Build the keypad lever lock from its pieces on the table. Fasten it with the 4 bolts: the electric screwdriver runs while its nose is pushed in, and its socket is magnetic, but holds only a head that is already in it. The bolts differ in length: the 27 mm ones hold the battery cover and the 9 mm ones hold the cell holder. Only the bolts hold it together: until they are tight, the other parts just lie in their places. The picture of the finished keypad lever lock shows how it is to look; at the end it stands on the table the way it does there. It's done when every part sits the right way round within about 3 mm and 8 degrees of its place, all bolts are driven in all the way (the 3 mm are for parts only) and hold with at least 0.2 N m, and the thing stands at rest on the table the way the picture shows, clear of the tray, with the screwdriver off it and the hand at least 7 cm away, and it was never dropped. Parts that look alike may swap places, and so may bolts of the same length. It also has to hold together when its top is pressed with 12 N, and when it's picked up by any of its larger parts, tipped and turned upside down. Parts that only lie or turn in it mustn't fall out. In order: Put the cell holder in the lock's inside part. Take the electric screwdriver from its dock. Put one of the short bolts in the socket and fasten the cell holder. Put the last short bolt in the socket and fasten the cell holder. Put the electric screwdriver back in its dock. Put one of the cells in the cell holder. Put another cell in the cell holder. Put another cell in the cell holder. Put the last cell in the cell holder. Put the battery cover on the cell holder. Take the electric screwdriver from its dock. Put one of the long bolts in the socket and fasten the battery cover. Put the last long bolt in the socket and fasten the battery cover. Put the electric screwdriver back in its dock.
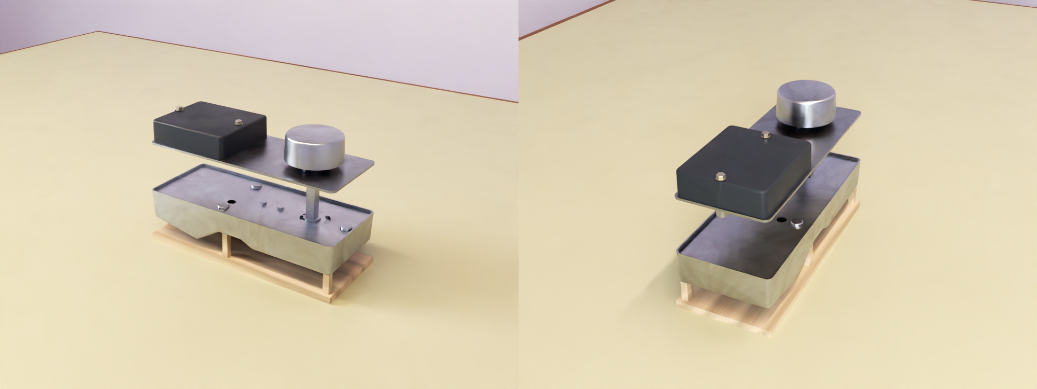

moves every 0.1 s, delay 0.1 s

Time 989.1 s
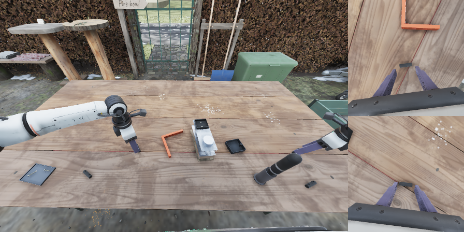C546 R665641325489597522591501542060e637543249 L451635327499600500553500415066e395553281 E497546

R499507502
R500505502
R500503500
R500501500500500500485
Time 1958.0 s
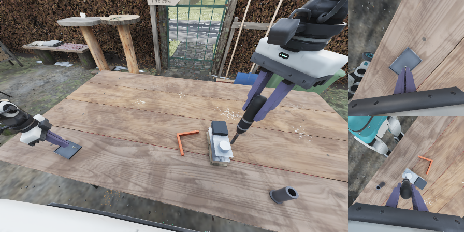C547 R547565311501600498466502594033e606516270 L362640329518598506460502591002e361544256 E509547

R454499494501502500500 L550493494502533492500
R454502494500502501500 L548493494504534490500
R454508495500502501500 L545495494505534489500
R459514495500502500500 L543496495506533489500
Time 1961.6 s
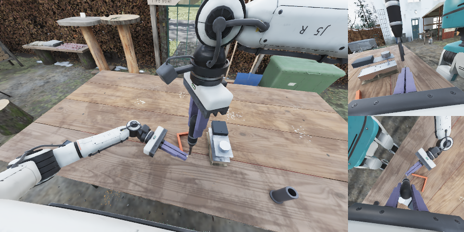C547 R512579307501600499472501596033e585515284 L510629305588526461459500409002e399590282 E509547

L501500500
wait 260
L500500500500500500490
R500500499
R499501499
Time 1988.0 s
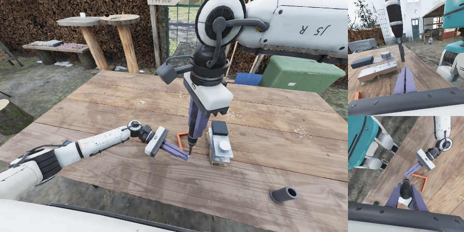C547 R512579307501600499472501596033e585516284 L511629305588527461459500409002e399590282 E509547

R499503500
R498504500
R498504500
R498504499
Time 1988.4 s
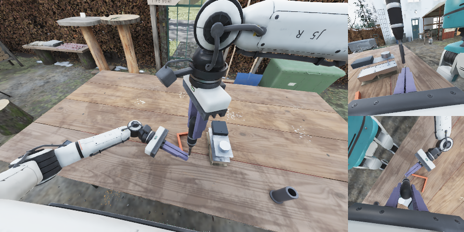C547 R511581307501600499472501596033e584516285 L511629305588527461459500409002e399590282 E509547

R499503499 L500499500
R500502499
R500501499
R500501500
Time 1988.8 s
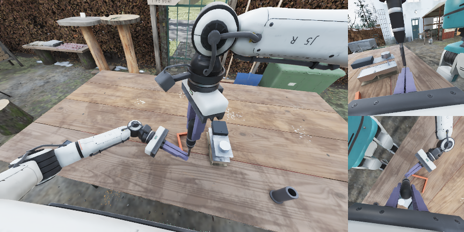C547 R511582307501600499472501596033e584517285 L511629305588527461459500409002e399590282 E509547

R500500500
hold
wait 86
R500500500
R500501500
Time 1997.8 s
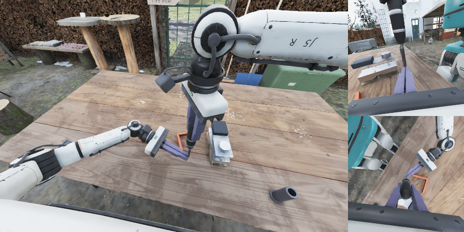C547 R511583307500600499472501596033e584517285 L511629305588527461459500409002e399590282 E509547

R500501499
R500501499
R500501500
hold
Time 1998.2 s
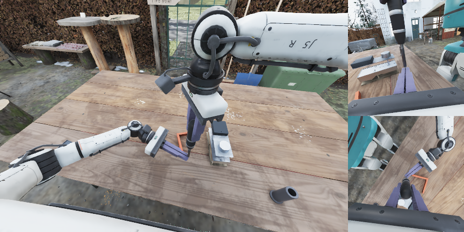C547 R511583307500600499472501596033e584517285 L511629305588527461459500409002e399590283 E509547

R500500500
hold
R500500499500496500500
R500500500500490500500
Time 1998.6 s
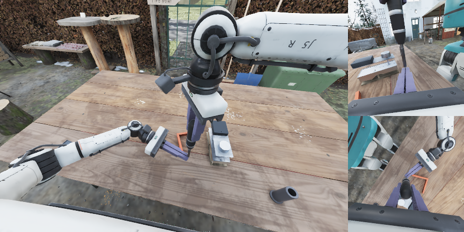C547 R511583307501600499471501596033e584518285 L511629305588527461459500409002e399590283 E509547

R500500500500487500500
R500500500500487500500
R500499500500487500500
R500500499500487500500
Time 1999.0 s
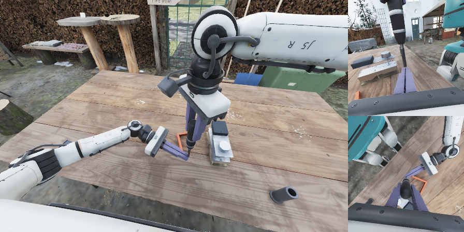C547 R511583307501600499451501587033e584519286 L511629305588527461459500409002e399590283 E509547

R500500499500487500500
R500500500500487500500
R500499500500487500500
R500500500500487500500
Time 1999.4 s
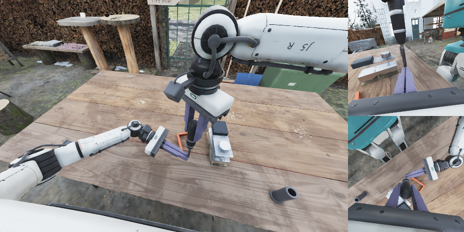C547 R510583306501600499436501577033e584520286 L511629305588527461459500409002e399590283 E509547

R500500500500487500500
R500500500500487500500
R500499500501487500500
R500499500500487500500
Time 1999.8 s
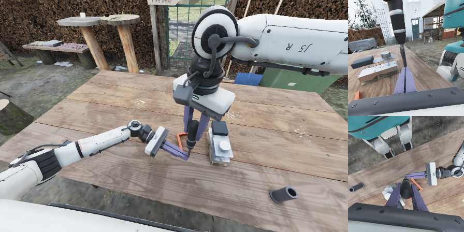C547 R510583306501600499422502562033e584521286 L511629305588526461459500409002e399590283 E509547

R500499500500487500500
R500500500500487500500
R500500500500487500500
R500500500500488500500 L500500500500500500500
